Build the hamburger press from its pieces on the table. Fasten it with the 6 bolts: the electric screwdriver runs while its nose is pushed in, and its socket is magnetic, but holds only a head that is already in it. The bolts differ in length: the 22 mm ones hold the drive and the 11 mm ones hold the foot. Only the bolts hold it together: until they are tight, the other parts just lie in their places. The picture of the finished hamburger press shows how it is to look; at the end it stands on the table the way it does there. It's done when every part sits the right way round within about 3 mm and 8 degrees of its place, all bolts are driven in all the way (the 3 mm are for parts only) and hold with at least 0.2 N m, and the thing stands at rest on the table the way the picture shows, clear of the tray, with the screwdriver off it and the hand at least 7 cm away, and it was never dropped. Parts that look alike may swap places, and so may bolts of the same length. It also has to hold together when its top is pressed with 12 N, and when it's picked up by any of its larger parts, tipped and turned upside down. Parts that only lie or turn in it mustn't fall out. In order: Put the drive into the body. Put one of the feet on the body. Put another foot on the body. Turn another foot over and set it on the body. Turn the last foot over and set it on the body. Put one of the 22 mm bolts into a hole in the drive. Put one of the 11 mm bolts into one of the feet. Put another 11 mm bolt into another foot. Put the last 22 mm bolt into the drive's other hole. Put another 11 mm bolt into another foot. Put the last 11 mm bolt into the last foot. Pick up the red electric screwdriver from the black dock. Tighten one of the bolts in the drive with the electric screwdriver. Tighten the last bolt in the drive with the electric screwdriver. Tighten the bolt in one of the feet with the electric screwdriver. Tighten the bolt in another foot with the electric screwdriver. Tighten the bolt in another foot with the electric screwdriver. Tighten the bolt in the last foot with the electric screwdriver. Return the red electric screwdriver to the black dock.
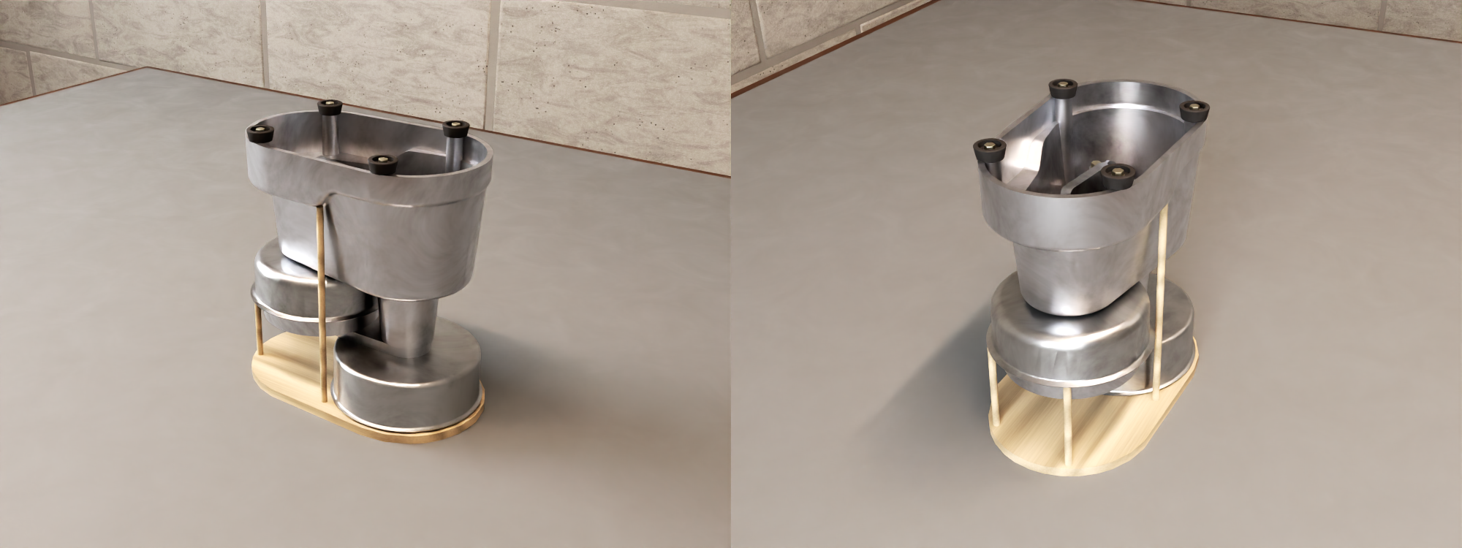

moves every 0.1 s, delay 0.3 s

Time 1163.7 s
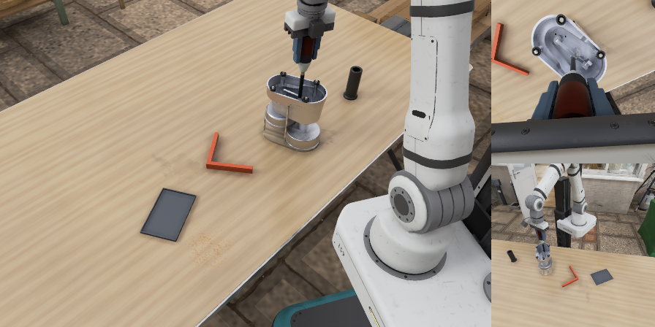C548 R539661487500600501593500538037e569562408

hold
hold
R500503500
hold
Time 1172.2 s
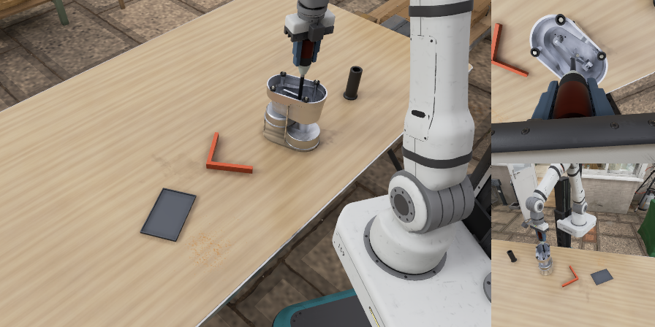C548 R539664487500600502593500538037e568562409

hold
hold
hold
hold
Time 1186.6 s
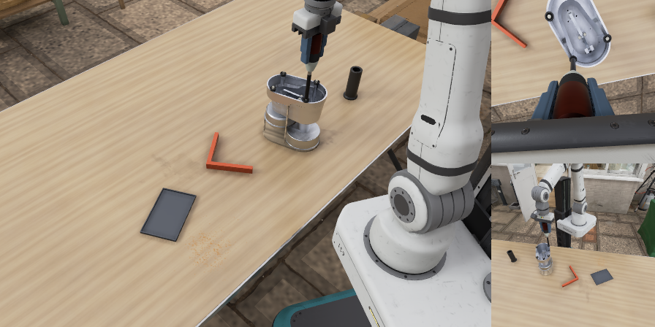C548 R542653476500600501579499561037e573557397

hold
hold
hold
hold
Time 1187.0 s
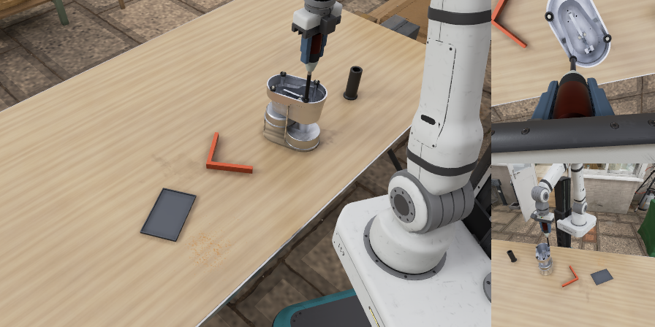C548 R542653476500600501579499561037e573557397

hold
hold
hold
hold
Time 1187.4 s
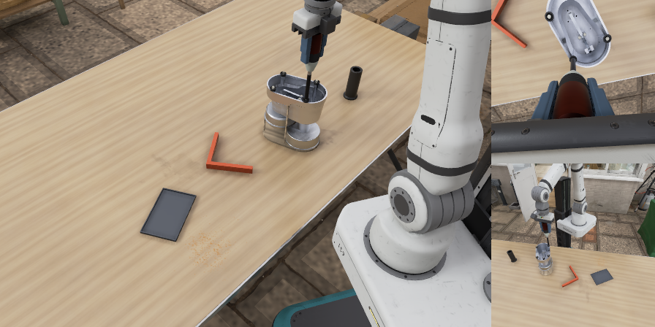C548 R542653476500600501579499561037e573557397

hold
hold
hold
hold
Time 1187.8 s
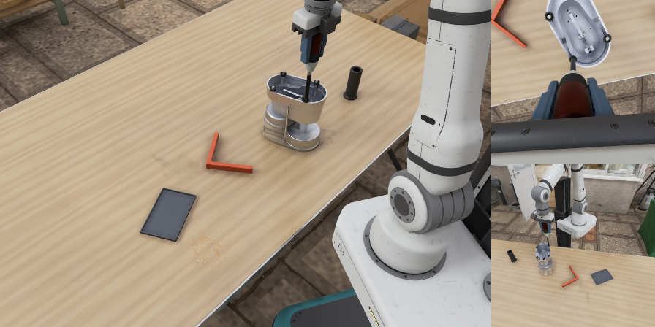C548 R542653476500600501579499561037e573557397

hold
hold
hold
hold
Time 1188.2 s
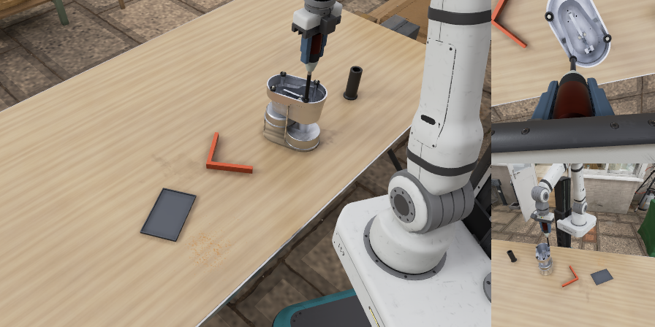C548 R542653476500600501579499561037e573557397

hold
hold
hold
hold
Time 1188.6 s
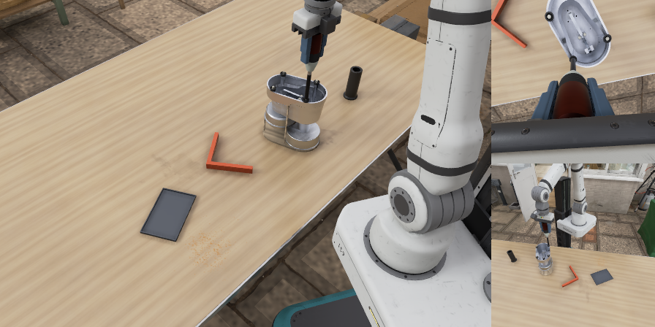C548 R542653476500600501579499561037e573557397

hold
hold
hold
hold
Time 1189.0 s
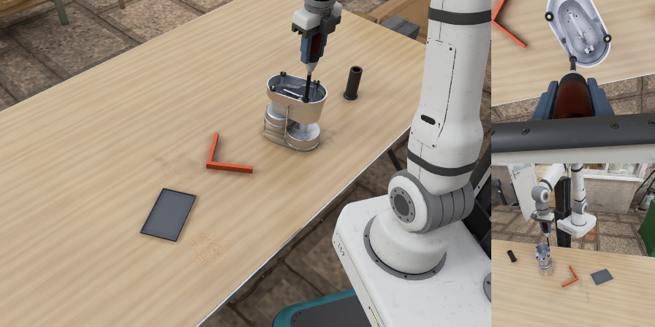C548 R542653476500600501579499561037e573557397

hold
hold
hold
hold
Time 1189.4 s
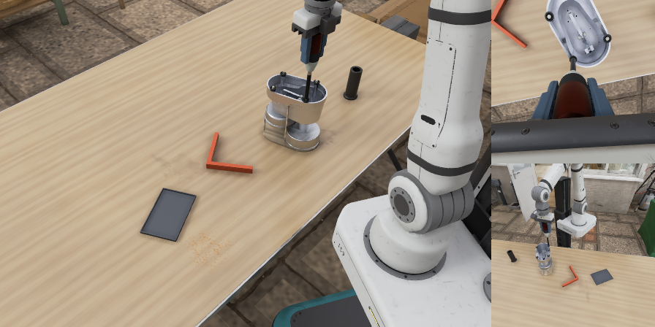C548 R542653476500600501579499561037e573557397

hold
hold
hold
hold
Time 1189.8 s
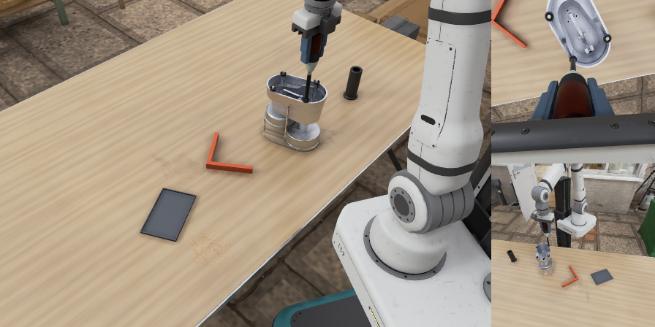C548 R542653476500600501579499561037e573557397

hold
hold
hold
hold
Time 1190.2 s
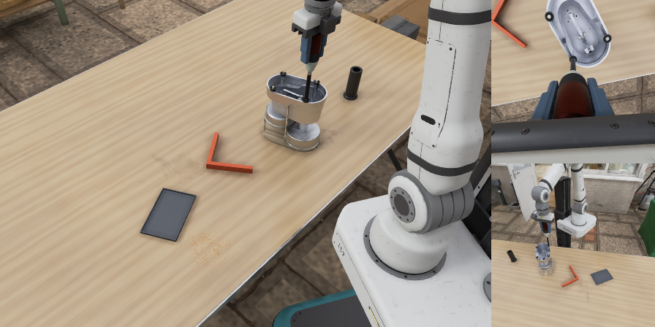C548 R542653476500600501579499561037e573557397

R500499500
hold
R500500500
hold
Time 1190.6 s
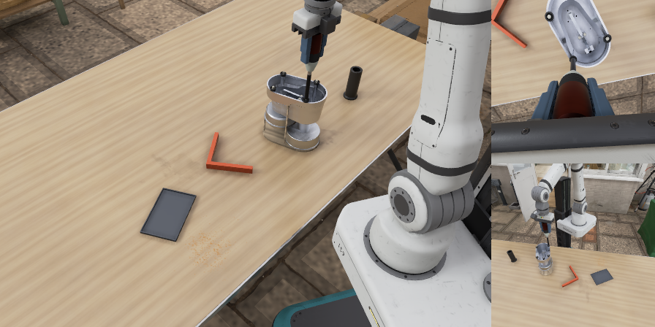C548 R542653476500600501579499561037e573557397

R500501500
R500502500
R500503500
R500503500
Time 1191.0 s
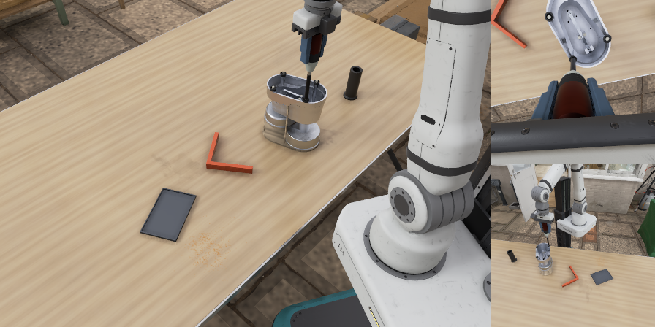C548 R542653476500600501579499561037e573557397

R500503500
R500503500
R500503500
R500503500
